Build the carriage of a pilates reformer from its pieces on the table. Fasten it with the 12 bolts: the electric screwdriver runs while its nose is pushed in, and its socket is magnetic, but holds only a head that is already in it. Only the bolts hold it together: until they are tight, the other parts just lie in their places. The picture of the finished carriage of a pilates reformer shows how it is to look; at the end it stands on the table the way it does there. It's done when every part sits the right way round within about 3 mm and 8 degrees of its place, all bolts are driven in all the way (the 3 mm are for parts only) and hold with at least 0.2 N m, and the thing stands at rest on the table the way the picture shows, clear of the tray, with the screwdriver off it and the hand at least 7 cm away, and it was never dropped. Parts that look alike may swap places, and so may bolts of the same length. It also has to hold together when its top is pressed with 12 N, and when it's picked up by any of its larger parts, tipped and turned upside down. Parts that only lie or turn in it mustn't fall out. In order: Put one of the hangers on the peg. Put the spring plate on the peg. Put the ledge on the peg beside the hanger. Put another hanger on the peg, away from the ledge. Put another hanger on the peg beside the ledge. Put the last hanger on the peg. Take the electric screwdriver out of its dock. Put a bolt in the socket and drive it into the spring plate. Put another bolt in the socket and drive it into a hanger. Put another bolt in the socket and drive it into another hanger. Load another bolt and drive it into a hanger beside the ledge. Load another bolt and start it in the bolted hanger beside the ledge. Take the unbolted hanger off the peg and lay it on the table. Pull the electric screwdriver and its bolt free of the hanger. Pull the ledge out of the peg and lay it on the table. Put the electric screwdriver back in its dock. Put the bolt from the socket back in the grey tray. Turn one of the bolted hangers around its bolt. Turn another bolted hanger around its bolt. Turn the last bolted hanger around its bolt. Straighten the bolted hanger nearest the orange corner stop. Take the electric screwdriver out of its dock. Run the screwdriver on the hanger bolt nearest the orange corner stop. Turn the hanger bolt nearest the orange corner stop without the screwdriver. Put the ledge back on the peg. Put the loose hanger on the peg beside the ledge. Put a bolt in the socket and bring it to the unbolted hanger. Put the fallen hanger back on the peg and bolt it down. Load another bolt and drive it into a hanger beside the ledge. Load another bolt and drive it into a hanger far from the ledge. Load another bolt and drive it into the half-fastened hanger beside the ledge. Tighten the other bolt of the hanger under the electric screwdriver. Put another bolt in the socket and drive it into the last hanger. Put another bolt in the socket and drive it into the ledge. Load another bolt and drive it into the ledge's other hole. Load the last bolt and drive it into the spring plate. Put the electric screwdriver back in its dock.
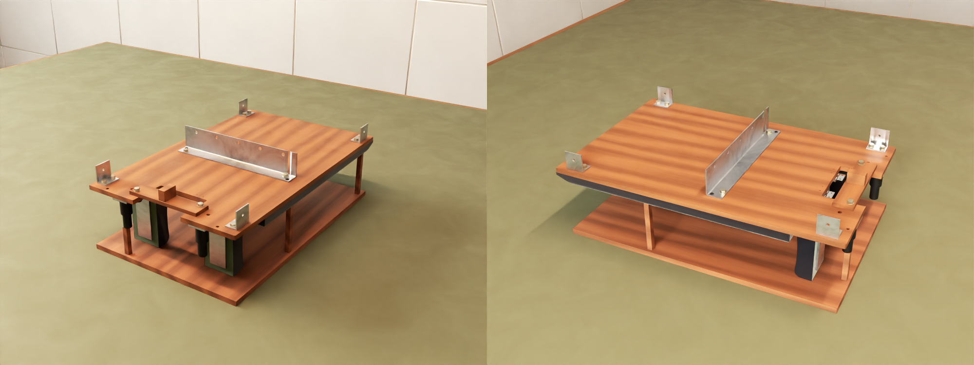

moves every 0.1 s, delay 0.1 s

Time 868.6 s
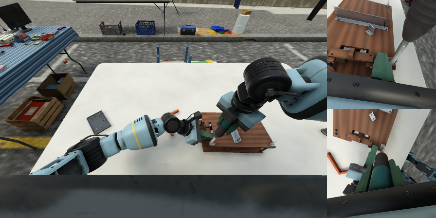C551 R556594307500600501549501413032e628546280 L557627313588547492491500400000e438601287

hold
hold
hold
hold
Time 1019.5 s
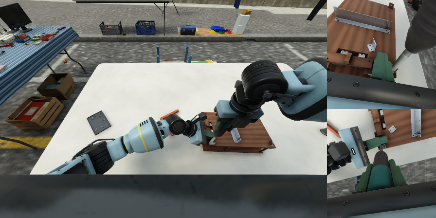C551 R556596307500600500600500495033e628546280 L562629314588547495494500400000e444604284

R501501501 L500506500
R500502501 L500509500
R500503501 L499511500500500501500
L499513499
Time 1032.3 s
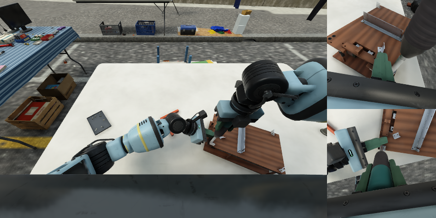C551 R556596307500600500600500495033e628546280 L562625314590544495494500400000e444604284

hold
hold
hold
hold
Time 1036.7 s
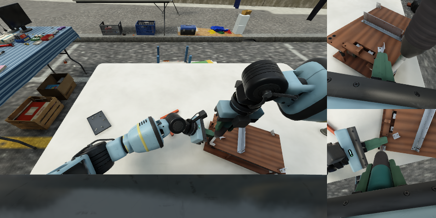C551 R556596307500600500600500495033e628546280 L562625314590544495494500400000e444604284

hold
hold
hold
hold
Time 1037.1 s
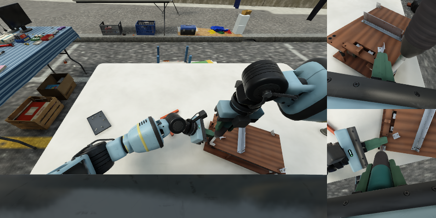C551 R556596307500600500600500495033e628546280 L562625314590544495494500400000e444604284

hold
hold
hold
hold
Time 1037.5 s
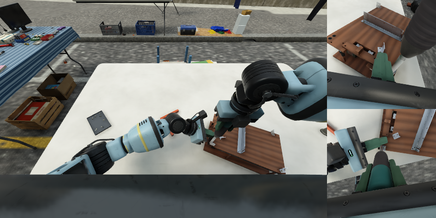C551 R556596307500600500600500495033e628546280 L562625314590544495494500400000e444604284

hold
hold
hold
hold
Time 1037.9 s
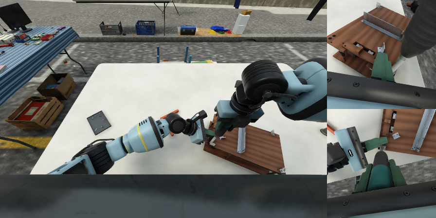C551 R556596307500600500600500495033e628546280 L562625314590544495494500400000e444604284

hold
hold
hold
hold
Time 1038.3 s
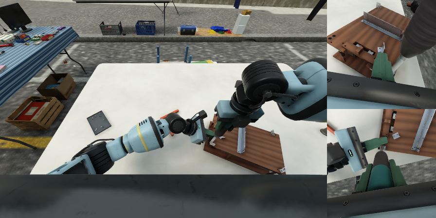C551 R556596307500600500600500495033e628546280 L562625314590544495494500400000e444604284

hold
hold
hold
hold
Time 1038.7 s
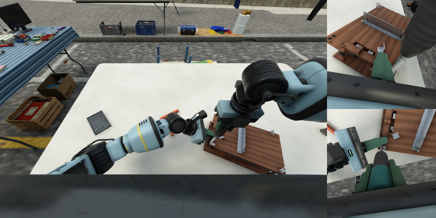C551 R556596307500600500600500495033e628546280 L562625314590544495494500400000e444604284

hold
hold
hold
hold
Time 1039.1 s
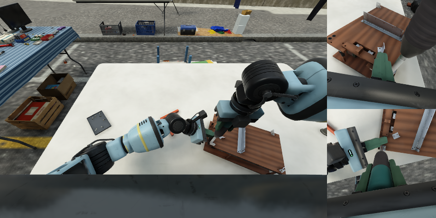C551 R556596307500600500600500495033e628546280 L562625314590544495494500400000e444604284

hold
hold
hold
hold
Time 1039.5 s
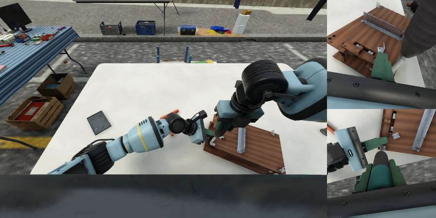C551 R556596307500600500600500495033e628546280 L562625314590544495494500400000e444604284

hold
hold
hold
hold
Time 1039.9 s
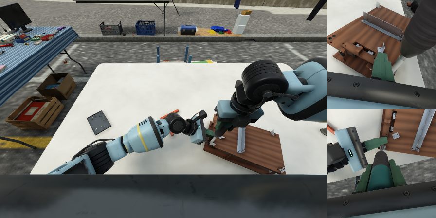C551 R556596307500600500600500495033e628546280 L562625314590544495494500400000e444604284

hold
hold
hold
hold
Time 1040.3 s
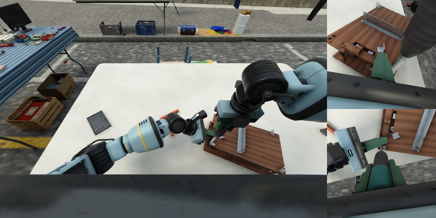C551 R556596307500600500600500495033e628546280 L562625314590544495494500400000e444604284

hold
hold
hold
hold
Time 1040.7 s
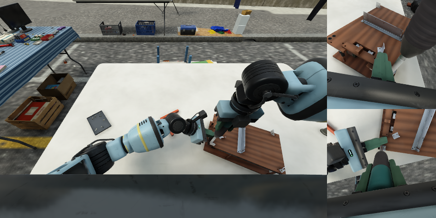C551 R556596307500600500600500495033e628546280 L562625314590544495494500400000e444604284

hold
hold
hold
hold
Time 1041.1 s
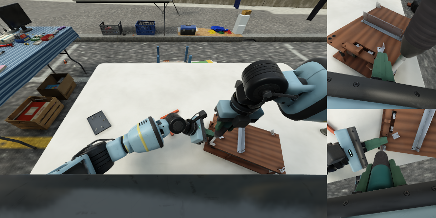C551 R556596307500600500600500495033e628546280 L562625314590544495494500400000e444604284

hold
hold
hold
hold
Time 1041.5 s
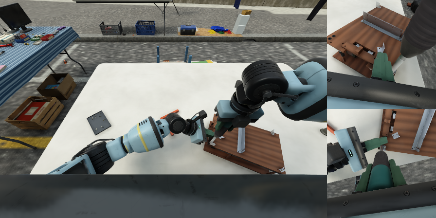C551 R556596307500600500600500495033e628546280 L562625314590544495494500400000e444604284

hold
hold
hold
hold
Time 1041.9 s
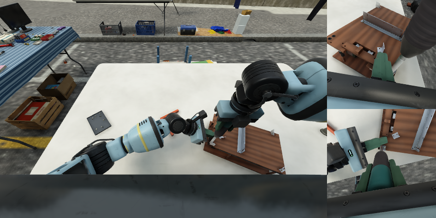C551 R556596307501600500600499495033e628546280 L562625314590544495494500400000e444604284

hold
hold
hold
hold
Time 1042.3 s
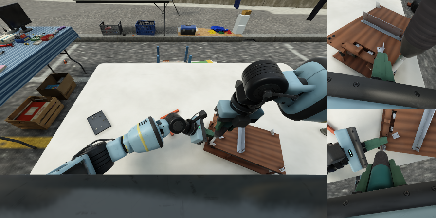C551 R556596307500600500600500495033e628546280 L562625314590544495494500400000e444604284

hold
hold
hold
R500499500501501499500
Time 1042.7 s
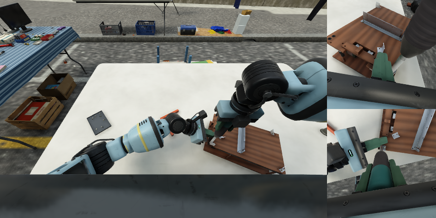C551 R556596307500600500600500495033e628546280 L562625314590544495494500400000e444604284

R500499500501505500500 L499500500500501500500
R500499500501509500500 L497500500500503500500
R500499500501510500500 L495500500500506501500
R499499500501510500500 L494500500500508501500
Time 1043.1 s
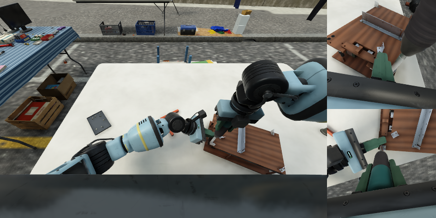C551 R556596307500600500598500482033e628546280 L561625314589545490488500401000e444604285

R499499500501510500500 L497498500500512500500
R499499500501510500500 L501498499500514500500
R500499500501510500500 L505497498500515500500
R500499500501510500500 L506498496500514500500
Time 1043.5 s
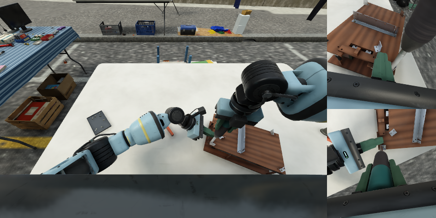C551 R556596307500600500595500470033e628547280 L561624314586545474471500404000e449600288

R500499501501510500500 L505501497500511500500
R500499501501509500500 L503503498500508500500
L501503499500505499500
R500499500 L500502500
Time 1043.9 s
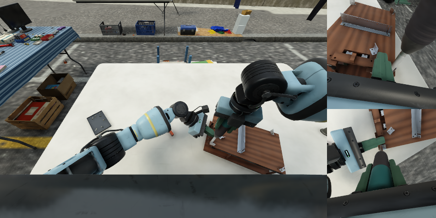C551 R556596307500600500591500459033e628547281 L563625313582544463459501409000e455597289

L500501499500501500500
hold
L500500500
hold
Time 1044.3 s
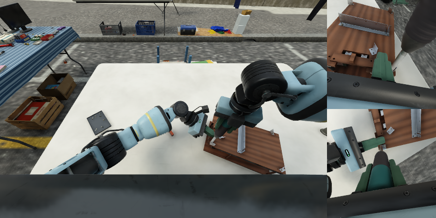C551 R556596307500600500591500459033e628547281 L563625313582544462458501409000e455597289

hold
hold
hold
hold
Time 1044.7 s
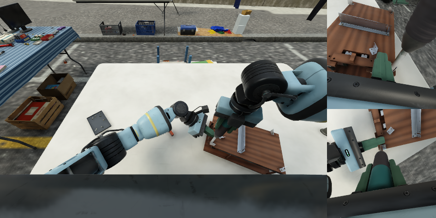C551 R556596307500600500591500459033e628547281 L563625313582544462458501409000e455597289

hold
hold
hold
hold
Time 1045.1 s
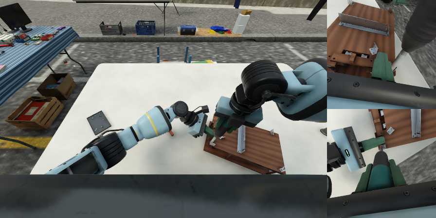C551 R556596307500600500591500459033e628547280 L563625313582544462458501409000e455597289

hold
hold
hold
hold
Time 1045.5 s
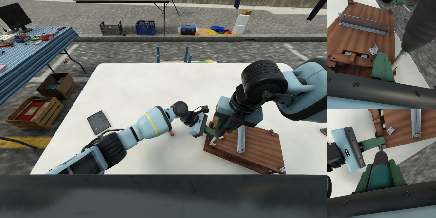C551 R556596307500600500591500459033e628547281 L563625313582544462458501409000e455597289

hold
hold
hold
hold
